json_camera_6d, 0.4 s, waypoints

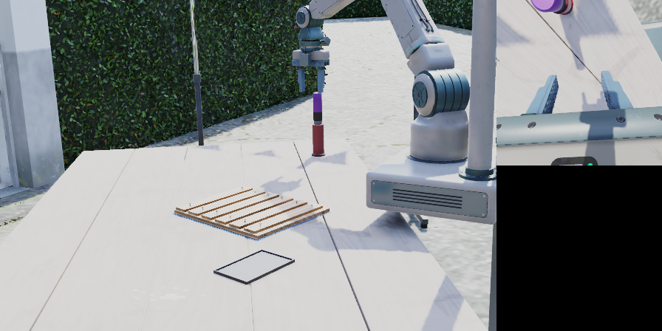R 201 -245 2236, 4 97 24, 83 11 -55, 56. Base. Camera 574, -4 -97 -25
{"arm": {"position": [0.201, -0.245, 2.236], "rotation": [0.562, -0.220, 0.797, 0.826, 0.106, -0.553], "gripper": 0.056}, "base": [0.000, 0.000, 0.000]}

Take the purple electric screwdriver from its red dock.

{"arm": {"position": [0.227, -0.270, 2.328], "rotation": [0.610, -0.226, 0.760, 0.791, 0.121, -0.599], "gripper": 0.056}, "base": [0.000, 0.000, 0.000]}
